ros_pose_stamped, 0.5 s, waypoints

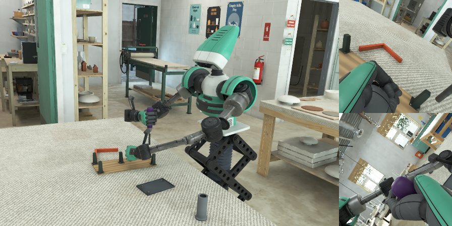R 406 12 258, -86 50 12, 51 86 8, 0, tips 35 63 103, 20 35 71, 5 36 68, -9 33 63, -22 32 60. L 536 9 56, -62 -60 -50, -70 71 1, 0, tips 21 -44 81, 17 -47 124, 6 -43 74, -10 -40 66, -22 -39 60. Base. Camera 1165 1436 686, -48 -84 -25, -88 48 5
right_pose: {position: {x: 0.4061, y: 0.0120, z: 0.2582}, orientation: {x: -0.148, y: -0.647, z: -0.224, w: 0.714}}
right_gripper: {position: 0.0000}
right_thumb: {thumb_x: 0.0354, thumb_y: 0.0626, thumb_z: 0.1033}
right_index: {index_x: 0.0196, index_y: 0.0353, index_z: 0.0714}
right_middle: {middle_x: 0.0055, middle_y: 0.0362, middle_z: 0.0682}
right_ring: {ring_x: -0.0092, ring_y: 0.0326, ring_z: 0.0628}
right_little: {little_x: -0.0220, little_y: 0.0316, little_z: 0.0597}
left_pose: {position: {x: 0.5355, y: 0.0092, z: 0.0562}, orientation: {x: 0.331, y: -0.802, z: 0.186, w: 0.462}}
left_gripper: {position: 0.0000}
left_thumb: {thumb_x: 0.0206, thumb_y: -0.0439, thumb_z: 0.0805}
left_index: {index_x: 0.0174, index_y: -0.0467, index_z: 0.1242}
left_middle: {middle_x: 0.0057, middle_y: -0.0435, middle_z: 0.0739}
left_ring: {ring_x: -0.0096, ring_y: -0.0399, ring_z: 0.0660}
left_little: {little_x: -0.0222, little_y: -0.0392, little_z: 0.0598}
base: {forward: 0.0000, left: 0.0000, turn_left: 0.000}

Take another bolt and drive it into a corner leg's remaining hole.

right_pose: {position: {x: 0.3968, y: 0.0087, z: 0.2610}, orientation: {x: -0.135, y: -0.679, z: -0.214, w: 0.689}}
right_thumb: {thumb_x: 0.0342, thumb_y: 0.0649, thumb_z: 0.1022}
right_index: {index_x: 0.0216, index_y: 0.0453, index_z: 0.0543}
right_middle: {middle_x: 0.0057, middle_y: 0.0454, middle_z: 0.0564}
right_ring: {ring_x: -0.0111, ring_y: 0.0436, ring_z: 0.0548}
right_little: {little_x: -0.0229, little_y: 0.0417, little_z: 0.0487}
left_pose: {position: {x: 0.5395, y: 0.0155, z: 0.0596}, orientation: {x: 0.315, y: -0.834, z: 0.155, w: 0.425}}
left_thumb: {thumb_x: 0.0206, thumb_y: -0.0440, thumb_z: 0.0806}
left_index: {index_x: 0.0169, index_y: -0.0483, index_z: 0.1250}
left_middle: {middle_x: 0.0057, middle_y: -0.0435, middle_z: 0.0740}
left_ring: {ring_x: -0.0096, ring_y: -0.0399, ring_z: 0.0661}
